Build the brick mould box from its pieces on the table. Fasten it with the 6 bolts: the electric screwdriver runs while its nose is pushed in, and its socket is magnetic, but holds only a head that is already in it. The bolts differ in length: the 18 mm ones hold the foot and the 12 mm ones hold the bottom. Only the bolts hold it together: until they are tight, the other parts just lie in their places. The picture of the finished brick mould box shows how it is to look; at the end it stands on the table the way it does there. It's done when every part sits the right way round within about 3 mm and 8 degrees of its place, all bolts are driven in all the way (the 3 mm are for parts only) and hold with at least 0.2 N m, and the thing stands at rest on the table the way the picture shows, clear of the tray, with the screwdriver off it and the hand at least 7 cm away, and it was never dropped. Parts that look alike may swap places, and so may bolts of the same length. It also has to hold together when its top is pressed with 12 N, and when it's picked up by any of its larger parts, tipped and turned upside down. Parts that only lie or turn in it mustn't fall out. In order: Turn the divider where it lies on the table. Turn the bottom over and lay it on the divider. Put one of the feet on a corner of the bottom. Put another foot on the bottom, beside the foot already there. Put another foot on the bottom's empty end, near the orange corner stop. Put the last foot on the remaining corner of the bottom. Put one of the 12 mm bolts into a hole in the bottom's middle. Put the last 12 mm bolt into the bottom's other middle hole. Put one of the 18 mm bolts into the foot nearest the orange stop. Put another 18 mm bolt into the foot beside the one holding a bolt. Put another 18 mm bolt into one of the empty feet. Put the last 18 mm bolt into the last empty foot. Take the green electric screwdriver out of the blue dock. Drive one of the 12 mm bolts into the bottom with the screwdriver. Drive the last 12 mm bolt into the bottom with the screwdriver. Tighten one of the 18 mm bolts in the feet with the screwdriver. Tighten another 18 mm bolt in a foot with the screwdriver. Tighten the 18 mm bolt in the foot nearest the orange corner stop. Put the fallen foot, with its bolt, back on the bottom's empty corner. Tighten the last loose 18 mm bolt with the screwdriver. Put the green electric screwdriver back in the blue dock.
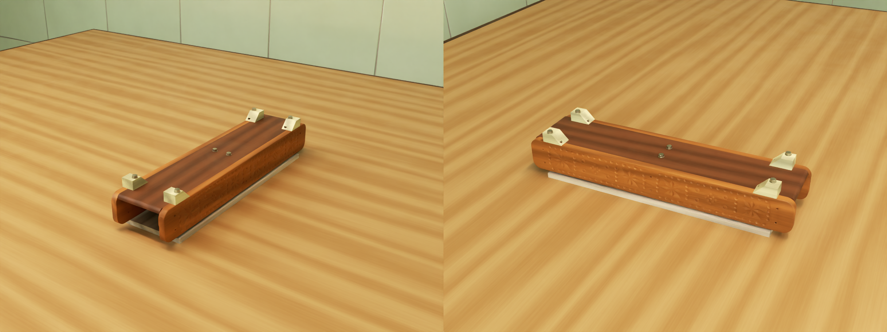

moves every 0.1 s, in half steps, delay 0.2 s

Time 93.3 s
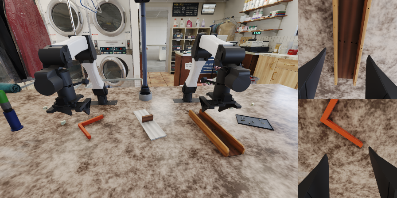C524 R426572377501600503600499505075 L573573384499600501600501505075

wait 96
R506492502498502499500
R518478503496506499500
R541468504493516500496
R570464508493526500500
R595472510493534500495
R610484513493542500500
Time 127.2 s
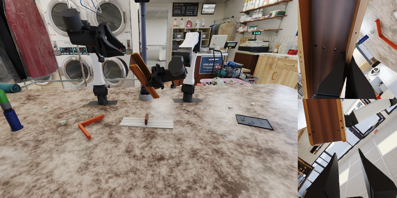C524 R478508403599511501506441581040 L498549414407523528493565424007

hold
hold
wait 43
R504504501503500500500
R511510491510500502500
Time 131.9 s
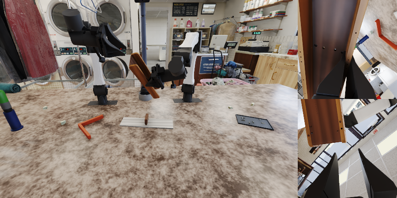C524 R478508403599511501506442581040 L498549414407523528493565424007

R521512490513500502500
R532506496507500500500
R539502503501500498496
R546510500503502500500
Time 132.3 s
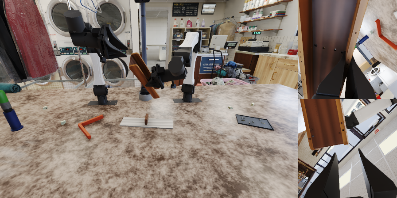C524 R481509402599511502505437578040 L498549414407523528493565424007

R543512498504502501494
R537506499
R528504498500500500496
R521506495
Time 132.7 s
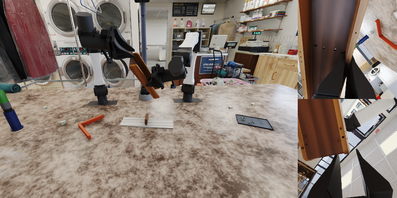C524 R489510402599510502505437577032 L498549414407523528493565424007

R513510495
hold
R506508495
hold
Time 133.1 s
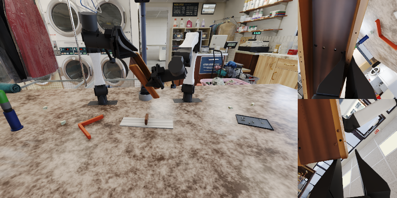C524 R491509403599510502505437578028 L498549414407523528493565424007

R503508495503502502472
hold
hold
hold
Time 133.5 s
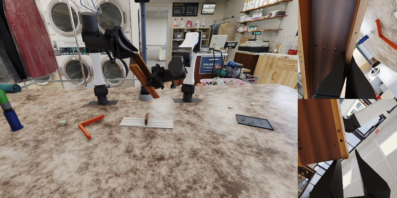C524 R491510402599511502506437577017 L498549414407523528493565424007

hold
hold
hold
hold
hold
hold
hold
hold
hold
hold
hold
hold
hold
hold
hold
hold
hold
hold
hold
hold
hold
hold
hold
hold
hold
hold
hold
L498478513
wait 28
R504502498503500500500 L499482512501504506500
R502496501 L500494507497500500500
R499492504503498500500 L500502503497500498532
L500504503
R501492506501498498500 L500502503497500498500
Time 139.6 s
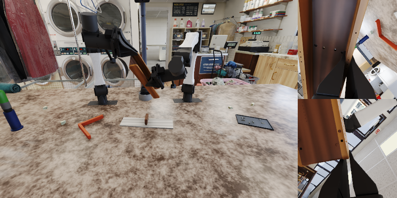C524 R491510402599511502506436577007 L498549414407524528493564424018

hold
L504498501500500500500
R500490503 L519496494502498501500
L536490486
L559482475502498501500
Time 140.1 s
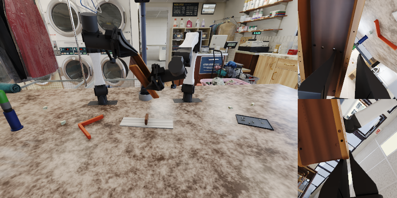C524 R491510402599511502506436577007 L498549414407524528494564424039

R496490502501502498500 L571478472496498502500
R486494500507508500500 L573480480483496503500
R474500499516516501500 L573488490476492500500
R462510495525526503500 L583508500479484495500
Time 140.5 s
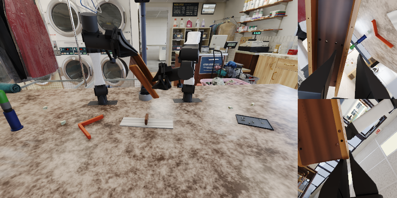C524 R490510402599511501507436576007 L510547411407526526496563423039

R455518491533534506500 L598526510486476488503
R450528487540540506500 L604546519498470482500
R451538486545542505500 L597562519507468476495
R452546488549542503500 L589582509512468469500
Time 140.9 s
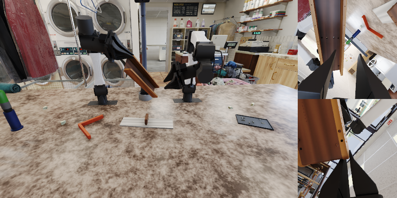C524 R484514399598516485522426563007 L526550410406532512508555417042

R456550489552542502500 L578596493512470465494
R460550491553540501500 L563606476515474461500
R464550492553540501500 L550606464515476461500
R470554491556538500500 L538596456512480465500
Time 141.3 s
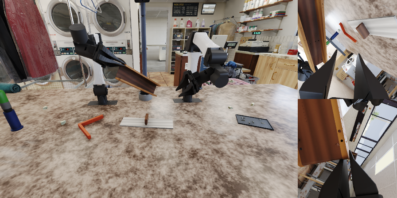C524 R475525395590528465539413530007 L542566410413550497535556425036

R474558489559536500500 L532582454509484470500
R477558491560534498500 L526570459507486476500
R480560493561534496500 L517558468507488480500
R482560497562534495500 L512544476504490483500
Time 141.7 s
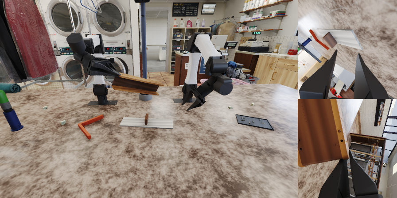C524 R469536392579544457545411491007 L549582401427567490555550433036

R486558500563534493500 L509530484504494488500
R487554501563534493500
R491548499562532495500
R495542497561530493500
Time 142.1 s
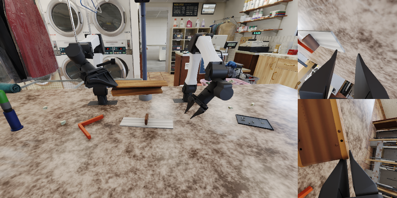C524 R466548391569559459539422452007 L551588397434574487563545437036

R499536494558530494500
R501530491556530493500
R503528492553532493500
R503532495555532494500
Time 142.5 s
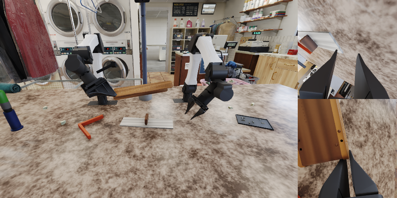C524 R464558391561573471527446420007 L551588397434574487563545437036

R501538498556532497500
R502546504554530499500
R503550509550528501500
R506544512542524503500
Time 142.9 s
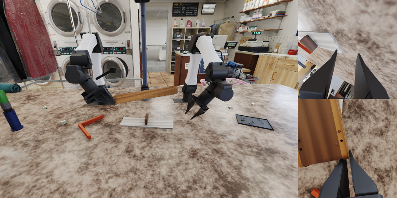C524 R463568390555582486510477403007 L551588397434574487563545437036

R508540513533520501500
R508534510526514498500
R508528506517510497500
R508520503511506495500
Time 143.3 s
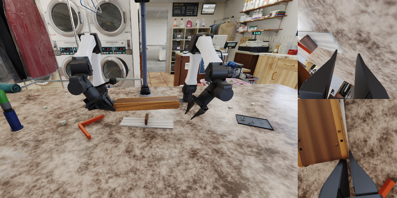C524 R462578392549587498496501400007 L551588397434574487563545437036

R509512504506504495500
R510508502
R512504501
R513500499501502491500
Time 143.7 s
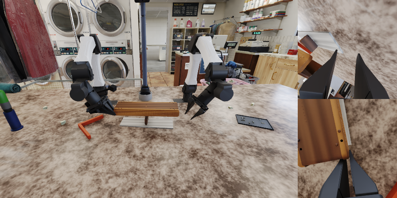C524 R461582392547588502492506401007 L551588397434574487563545437036

hold
hold
hold
hold
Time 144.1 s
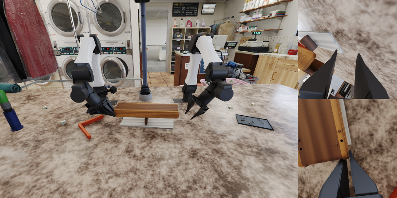C524 R461584393547588502491507401007 L551588397434574487563545437036

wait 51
R509498497501502491500
R506506495500504490500
R506510495501504488500
R508510496501504488500
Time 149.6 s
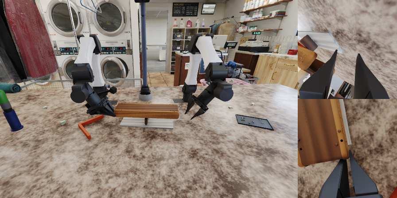C524 R461584392547588502491507401007 L551588397434574487563545437036

R511504495
R514498498
R514490500498500489500
R515484503496500488500
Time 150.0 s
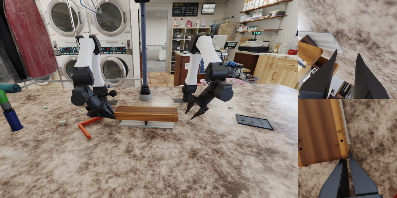C524 R460588392547588501490507401007 L551588397434574487563545437036

R517480504496500488500
R517478504
R518478503
R518478503
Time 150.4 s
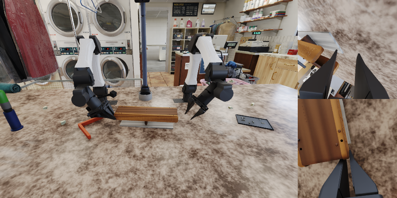C524 R460588393547588501490507401007 L551588397434574487563545437036

R518480503494498488500
R516482501492498487500
R516484501492498487500
R516486501492498487500
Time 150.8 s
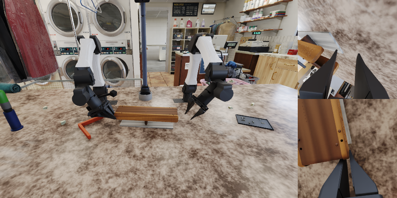C524 R461588394547588500489505401007 L551588397434574487563545437036

R514490500491498489500
R513496499490498490500
R511502498
R509508497496498492500
